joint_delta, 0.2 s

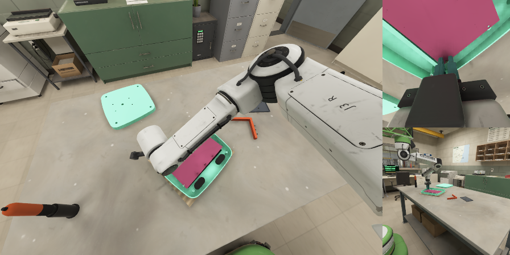R joints 19 83 -124 116 67 -64 -160, 710 213 803, 0 0 -100, -100 9 0, 12. Torso joints 451. Base. Head -20 56. Camera 509 171 1360, 52 -19 -83, -34 -94 0

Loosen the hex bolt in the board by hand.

R502497504500499495525500 B500500500
